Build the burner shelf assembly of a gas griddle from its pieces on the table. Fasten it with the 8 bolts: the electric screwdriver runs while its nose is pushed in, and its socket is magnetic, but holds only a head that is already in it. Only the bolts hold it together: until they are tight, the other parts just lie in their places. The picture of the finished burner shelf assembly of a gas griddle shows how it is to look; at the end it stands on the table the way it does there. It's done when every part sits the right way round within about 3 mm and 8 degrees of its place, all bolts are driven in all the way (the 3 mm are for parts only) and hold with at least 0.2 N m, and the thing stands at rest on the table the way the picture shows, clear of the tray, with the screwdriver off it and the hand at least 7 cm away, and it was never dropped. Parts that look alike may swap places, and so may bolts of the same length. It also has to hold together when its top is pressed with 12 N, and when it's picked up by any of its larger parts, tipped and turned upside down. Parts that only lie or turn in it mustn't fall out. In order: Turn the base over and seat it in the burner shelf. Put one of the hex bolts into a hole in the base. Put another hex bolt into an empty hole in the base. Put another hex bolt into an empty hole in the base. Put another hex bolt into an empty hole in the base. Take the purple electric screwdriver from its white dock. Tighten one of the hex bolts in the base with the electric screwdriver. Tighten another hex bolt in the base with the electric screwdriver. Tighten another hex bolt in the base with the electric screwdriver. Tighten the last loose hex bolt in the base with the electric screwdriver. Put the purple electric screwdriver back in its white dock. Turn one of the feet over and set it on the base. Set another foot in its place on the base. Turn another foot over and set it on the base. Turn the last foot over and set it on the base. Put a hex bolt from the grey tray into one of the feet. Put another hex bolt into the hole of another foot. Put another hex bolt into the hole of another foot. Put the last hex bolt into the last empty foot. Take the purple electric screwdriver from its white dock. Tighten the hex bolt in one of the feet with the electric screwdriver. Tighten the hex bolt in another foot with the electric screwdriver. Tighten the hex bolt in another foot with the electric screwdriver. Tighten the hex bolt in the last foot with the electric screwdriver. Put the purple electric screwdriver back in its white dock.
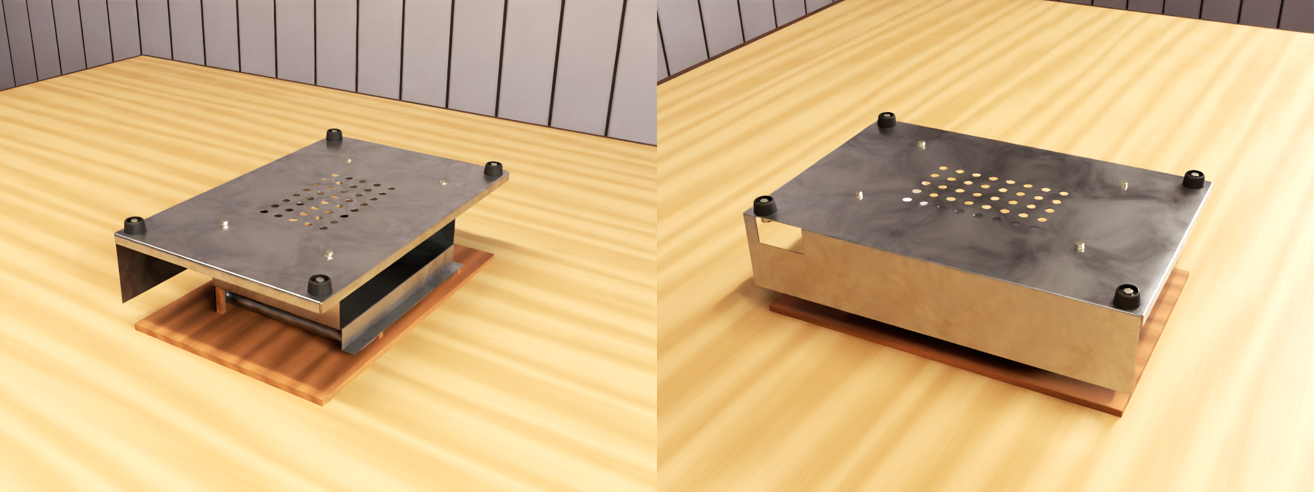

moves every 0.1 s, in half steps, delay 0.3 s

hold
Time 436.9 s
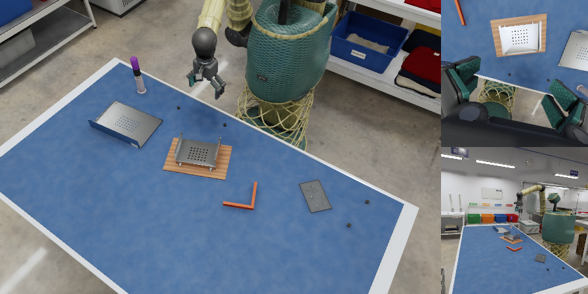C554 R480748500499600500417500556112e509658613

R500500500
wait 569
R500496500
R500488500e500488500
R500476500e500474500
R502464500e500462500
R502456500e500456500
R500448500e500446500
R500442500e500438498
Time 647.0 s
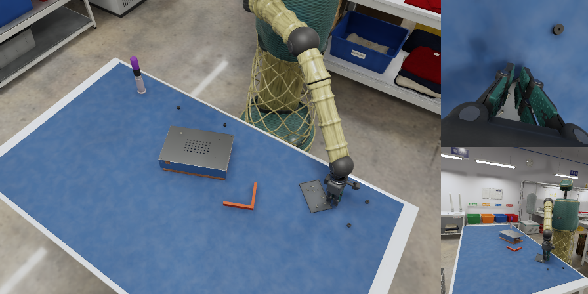C554 R614835424511599491439500420013e571708520

hold
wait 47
R494502508
R485508513
R481510515
R483510513
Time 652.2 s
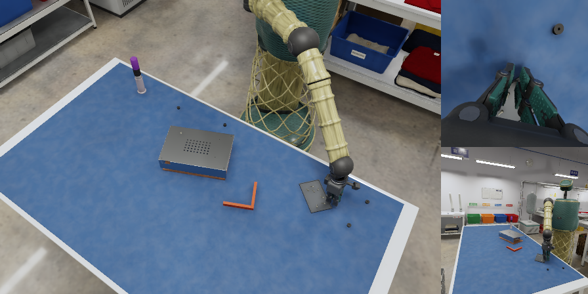C554 R613835424511599491440500420013e571708520

R492508507500502500500
R498508502500506502500
R498504498500514502500
R496502496500520500500e502502500
R492498494500526500500
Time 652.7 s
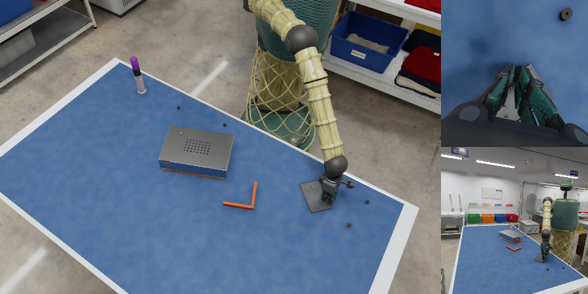C554 R609837427511599491438499421013e569706520

R490500493500530500500e496502498
R492500494500532500500
R490500495500534500500e500500500
R492498495500532500500e496500500
R490498495500532500500e494500498
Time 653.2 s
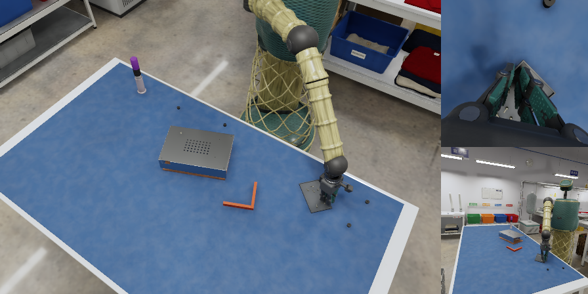C554 R608838425508599489422499437013e570707520

R490500495500532500500e494500498
R492500497500530500500
R494500498500524500500
R496498498500516500500e500500500
R496498500500510500500
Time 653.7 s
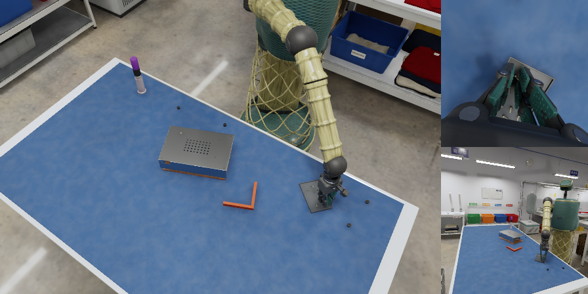C554 R605838424505599487407500464013e569707520

hold
hold
hold
hold
R500502500
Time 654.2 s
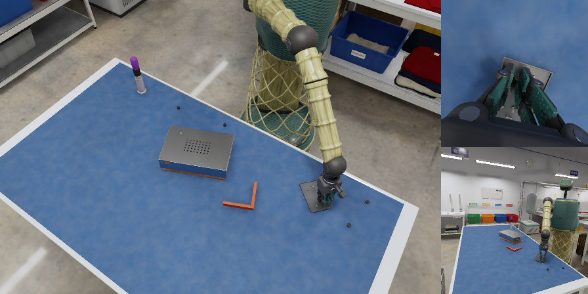C554 R604838423503599487403500475013e570706520

R500504500
R500506500
R500508498
R502506498
R500500500
hold
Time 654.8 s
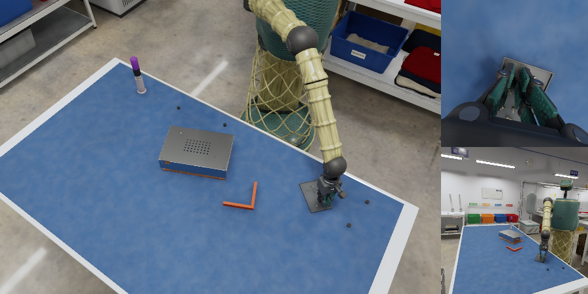C554 R604838423503599487403500475013e570707520

hold
hold
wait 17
R498500500
R494500498
R492500495
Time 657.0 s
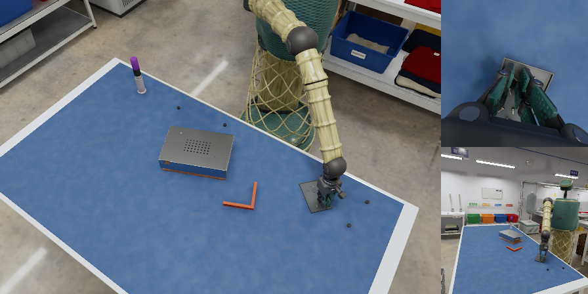C554 R604839423503599487403500475013e570708520

R494500496
R498500500500500500496
R500502502
hold
hold
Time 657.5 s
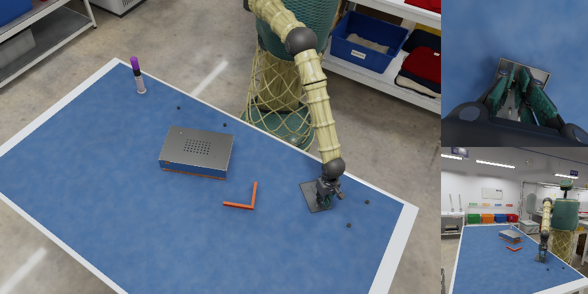C554 R603839422503599487403500475013e569708520

R500502500498500500495
hold
hold
hold
hold
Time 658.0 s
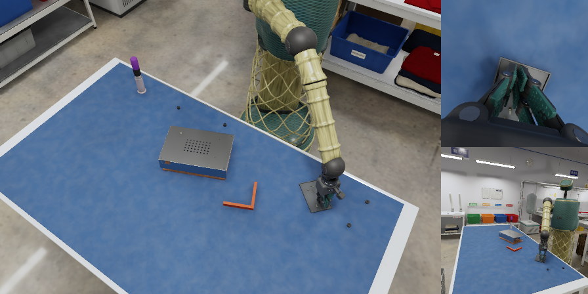C554 R603839423503599486403500475006e569708520

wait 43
R500498500500500500500
R500482500
R498464502498502498500
R488460505495510488500
R473468512491518477500
R457476517488524471500
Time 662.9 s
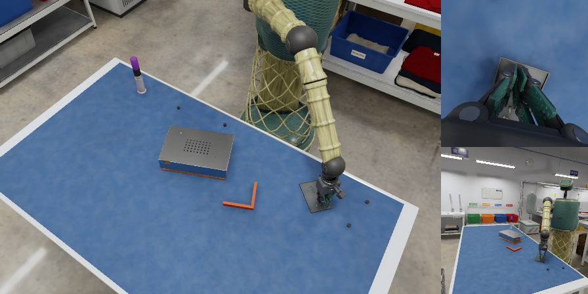C554 R603837423503599486403500475006e569706520

R444480524484528467500
R432476532478532469500
R420472535476532472500
R413472537473528480500
R411474536473524490500
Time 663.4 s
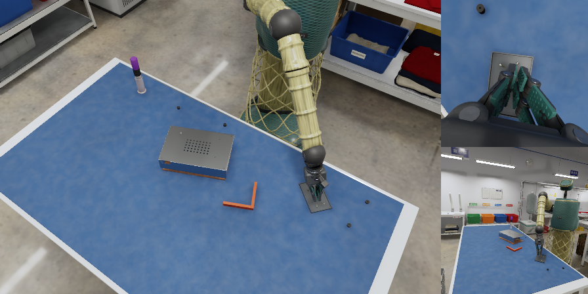C554 R592829427522593472402521494006e552691522

R411472536474522498500
R413472537474522504500
R411472536473522510500
R411472536473522516500
R411474536474522524500
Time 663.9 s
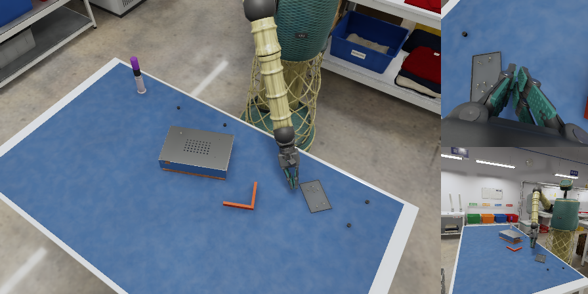C554 R568821437522579443406534510006e528676528

R411474536476526531500
R410472534477530539500e621486512
R410472534479534543500e626504508
R408472534477542539500e600514502
R411470536478550533500e548520495
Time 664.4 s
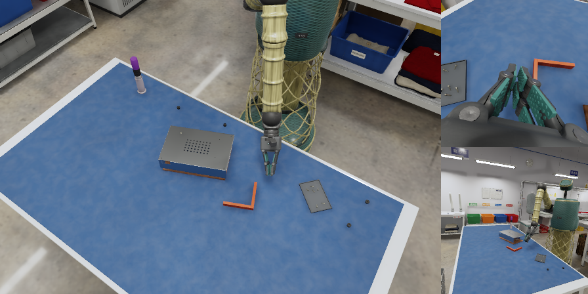C554 R544813447494564423405520523006e541665534

R413472537478556531500e501524484
R416476533480558529500e477532477
R422480531480560527500e494540476
R430480530480562525500
R440480528483562523500
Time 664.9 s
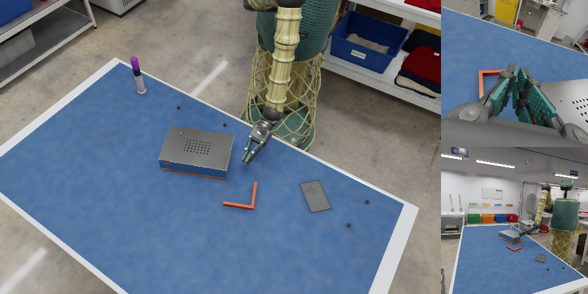C554 R518805457444539427420500560006e555667534

R444482526483562521500
R448486525485562517500
R457488521487562513500
R467490518489558509500
R473494514492550507500
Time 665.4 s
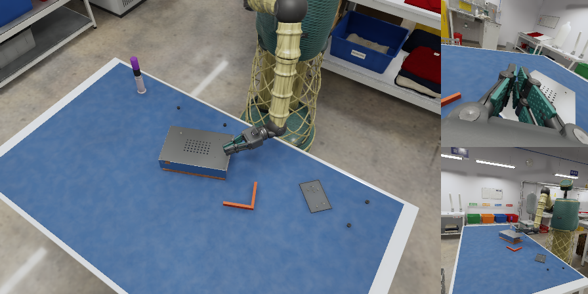C554 R500799465407513466466501594006e555678528

R479500509492542505500
R484508507494532504500
R492518503498518502500
R498522500
hold
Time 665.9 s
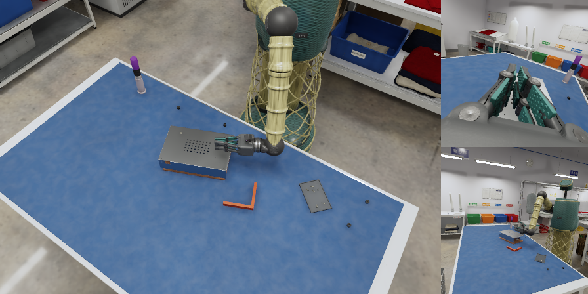C554 R491797469401505512512509599006e548689522

hold
R502500500498500500500
hold
hold
hold
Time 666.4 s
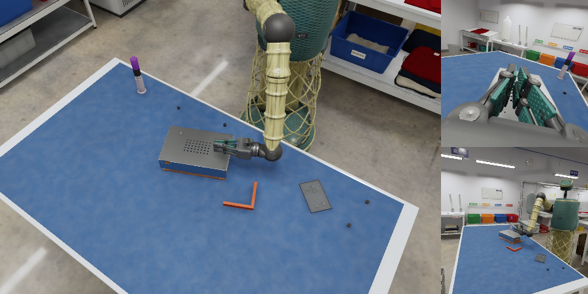C554 R491801470401505517517509598006e546694520

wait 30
R500500500
R498512500
R498528500
R500538500
R500540500
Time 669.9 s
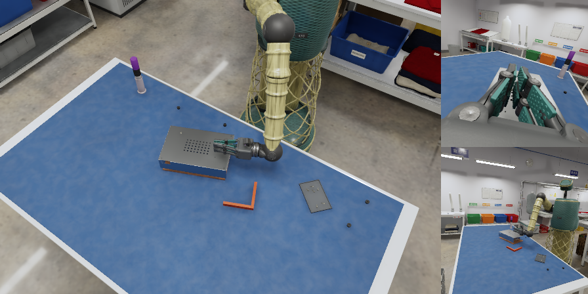C554 R491801470402505517517510598006e546694520

R500532500
R500526502
R500514500
hold
hold
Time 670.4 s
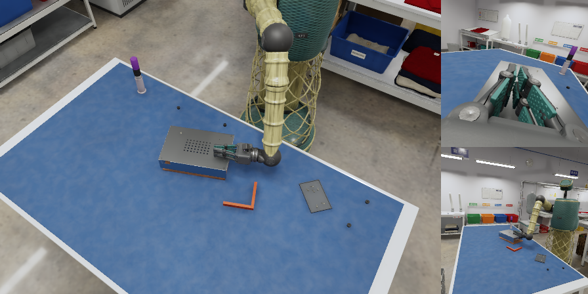C554 R490811470402504517517510598006e546702518

hold
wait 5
R502502500
hold
R502504500
R500506500
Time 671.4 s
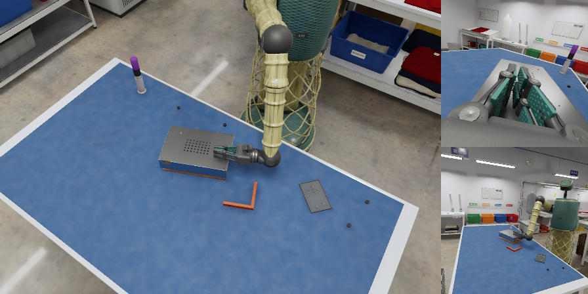C554 R490812470402505517517510598006e546703517

hold
hold
hold
hold
hold
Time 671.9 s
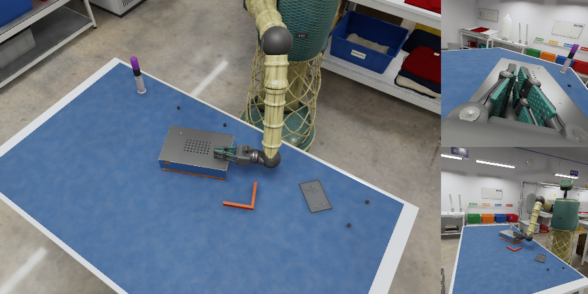C554 R491813469402505517517510598006e546705517

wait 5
R502504500
R502508500
R500508500
R498506500
hold
hold
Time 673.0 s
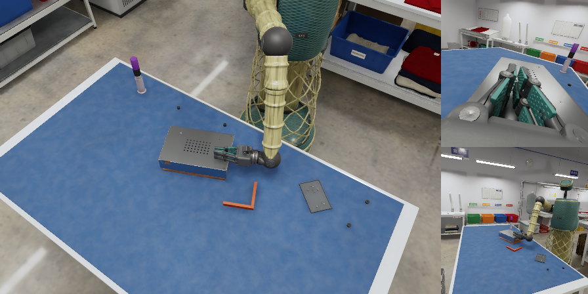C554 R491814469402505517517510598006e546705517

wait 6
R500502502500500500514
R500502502500500500509
hold
R502498500
R502498500
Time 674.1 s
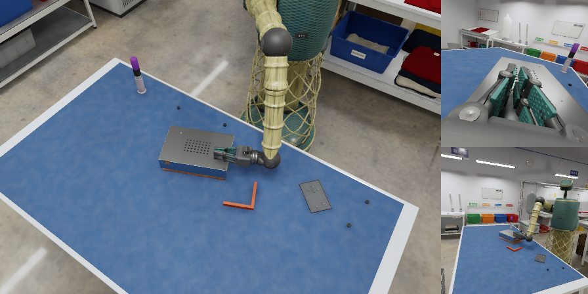C554 R491815470401504517517510598017e546706516

hold
hold
hold
hold
hold
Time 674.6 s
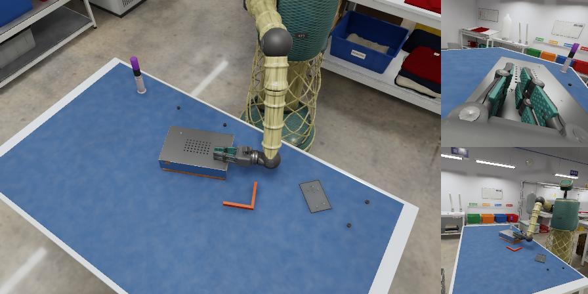C554 R491815469401504517517510598015e546706516

hold
hold
hold
hold
hold
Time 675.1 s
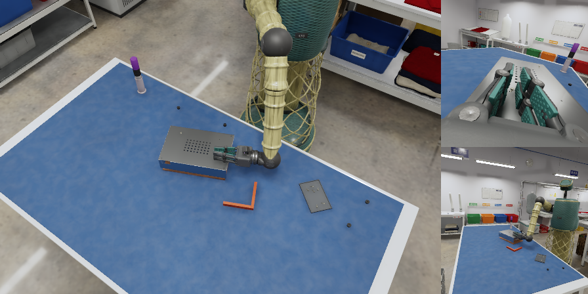C554 R491815470401504517517510598015e546706516

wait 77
R500492500
R500482500
R502470500498500498500
R504462500496502498500
R510466497486504497500
R523482491472508494500e506478506
R537498486461514489500
R547506481453518485500
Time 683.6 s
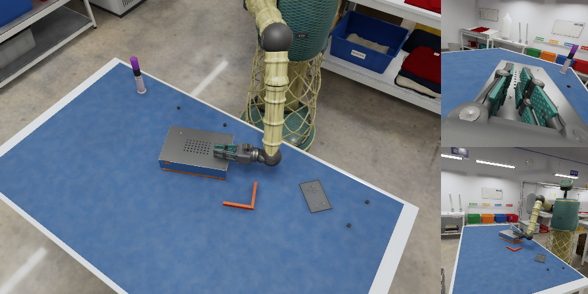C554 R491809469402506517517511598015e545701518

R556508478449522481500
R564512476445524478500
R572514473443528478503
R582516469443530476500e500486504
R586516465445532476500
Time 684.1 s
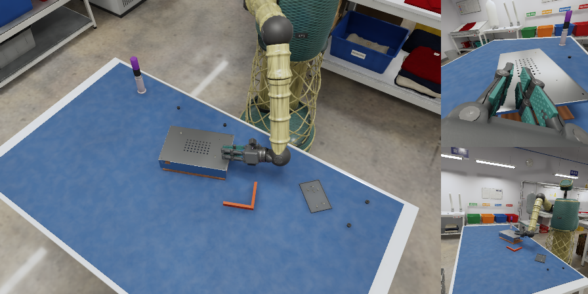C554 R502808465406525525533543584015e545695519

R592516466447534477496
R594518464451536479500
R597518462453538479500e512504499
R597518462455538481500
R599516462459540481500
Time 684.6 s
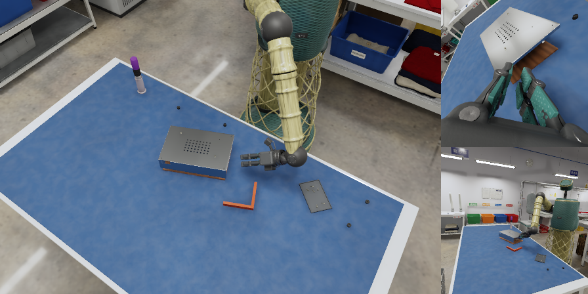C554 R524813457423558528564566540013e544692520

R597518462461540483500
R595518460463540484500
R597518462465542484503
R598518464467544484500e505530492
R596518464469544486496e499536490
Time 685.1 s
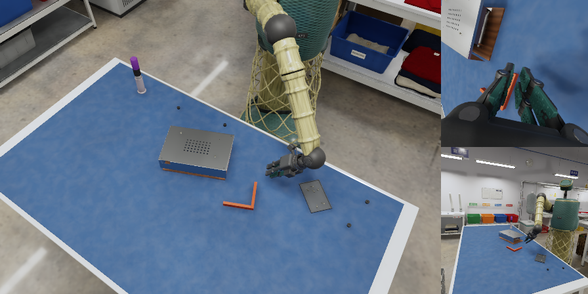C554 R551817447445580524579559486014e549695520

R593518462471546486500e497538488
R595516462473548484500e503538490
R594518464473552482500e505542492
R594518466475554480500e505546492
R590516466479558479500e497548492
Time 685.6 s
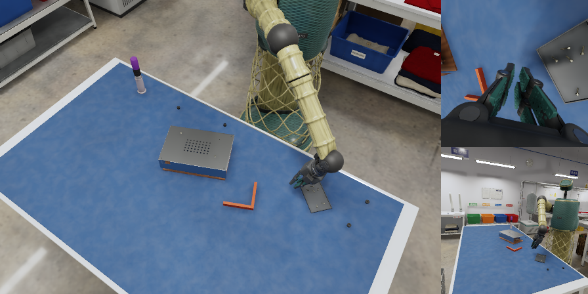C554 R577822437465592517570538439012e551704517

R584514467483560477500
R578514469485560477500e504540494
R572514475487556481500e502540496
R560512478487550487500
R543514483491542491500
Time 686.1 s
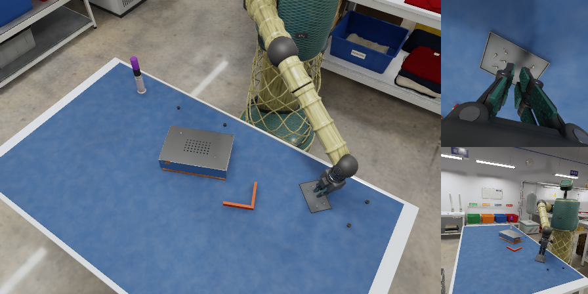C554 R602826427489599509532512406012e553716515

R527522488492532495500
R512532493494520498500
R500532500
R494522502498502500500
R496510502
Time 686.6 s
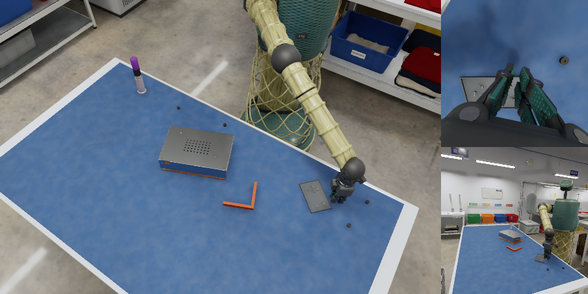C554 R615829422502600502492502400012e557724515

hold
hold
hold
hold
hold
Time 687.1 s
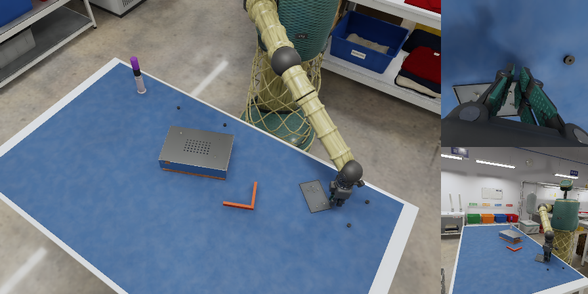C554 R616835422503600499485500401012e557726515

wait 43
R492502499500508500500e490504497
R484506499500516500500e478510497
R478510499500518500500
R478510497500518500500
R484506497500514500500
R494510502
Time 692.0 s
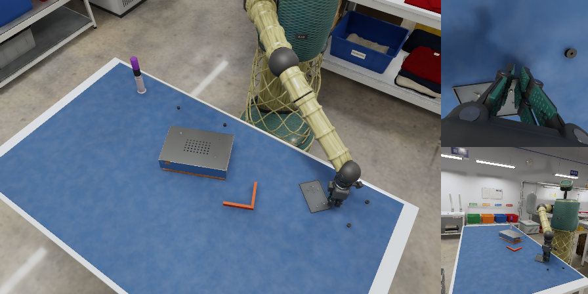C554 R614836421502600499478500402012e555727514

R500508502500494500500
R502502504500484500500
R501498508500476500500
R501498510500470500500
R501500512500466500500
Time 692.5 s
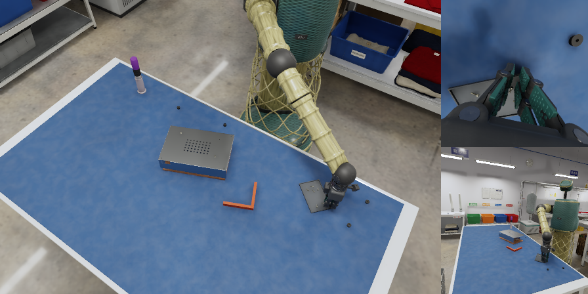C554 R611838421502600499472500404012e553728514

R501500512500466500500
R499500512500466500500
R499500512500468500500
R499500508500474500500
R500500506500482500500
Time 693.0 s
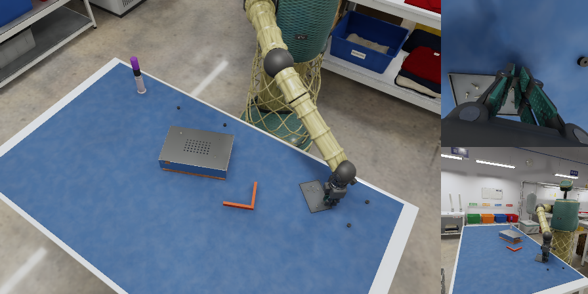C554 R611838424503600500503500400012e550727514

R500500504500490500500
hold
hold
hold
hold
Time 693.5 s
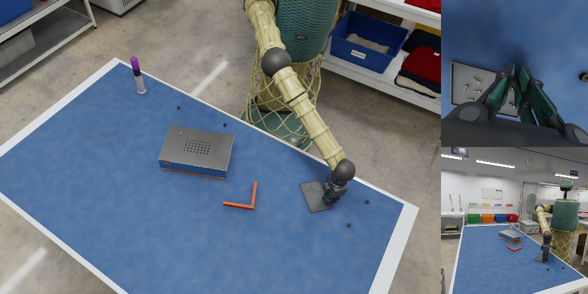C554 R611838426502600500521500402012e547727514

hold
R500504500
R502508500
R502508502
R500506502
R500500500
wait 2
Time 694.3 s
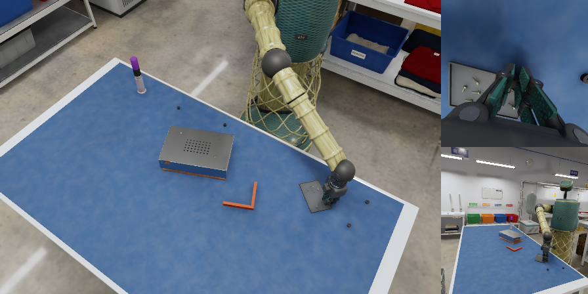C554 R611839426502600500521500402012e548728514

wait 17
R500500502
R500500504
R499500508
hold
R500500502502500500497
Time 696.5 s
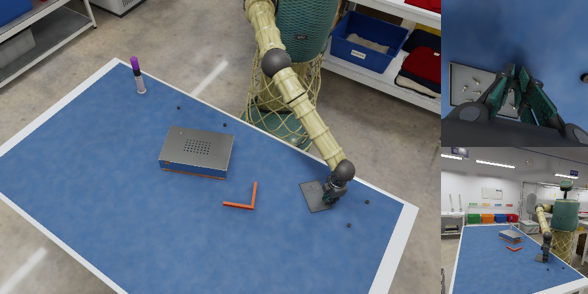C554 R611839426502600500521500402012e548728514

hold
R500502500
hold
R500500500500500500492
hold
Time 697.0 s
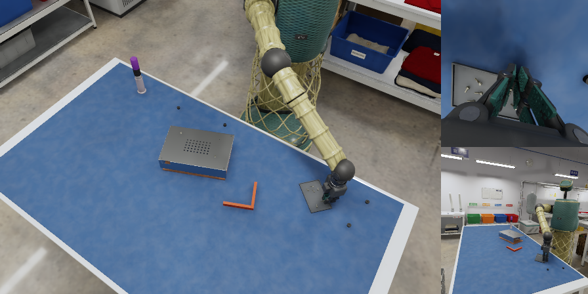C554 R611839427502600501521501402008e547727514

hold
hold
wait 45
R500486500
R498468502500498500500
R490460505500488504500
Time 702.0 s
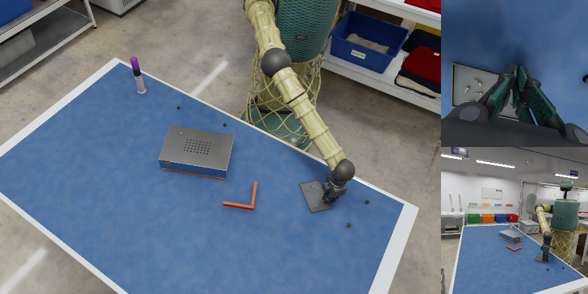C554 R611839427502600501521501402006e547727514

R481466513503476510500
R471478518505464518500
R462486524506456524500
R452484531510450529500
R442482536514446531500
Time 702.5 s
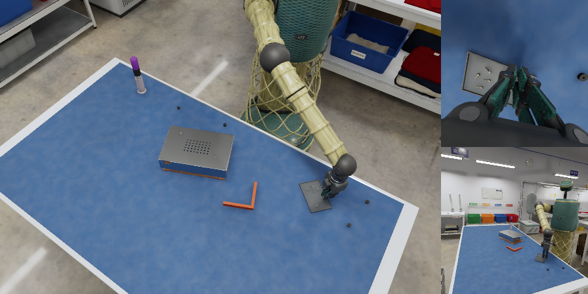C554 R608832429497600502534503406006e546722514

R433478538518444533500
R429480542520444533500
R427478543522446535500
R423476547526448536500e507456510
R419474551530450536500
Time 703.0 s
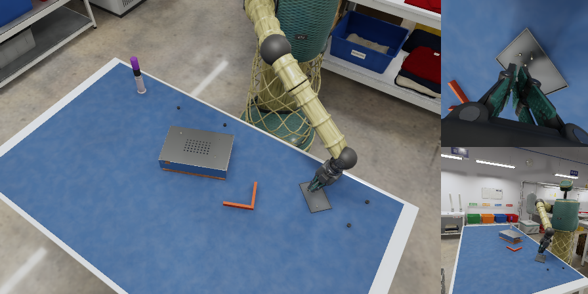C554 R592827437468595505571527434006e545713516

R416476553532452538500
R412476553532454536500
R412474553534458536500
R414474553538460534500
R416474553540464535500
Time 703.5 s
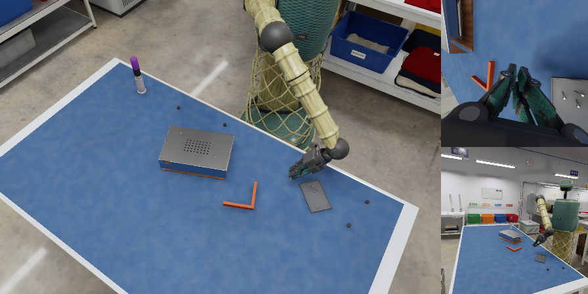C554 R570821450437578503577562483006e545701518

R416472553540466535500
R414470553542468533500
R414472555544472531500
R414472555546474531500
R414474553546476531500
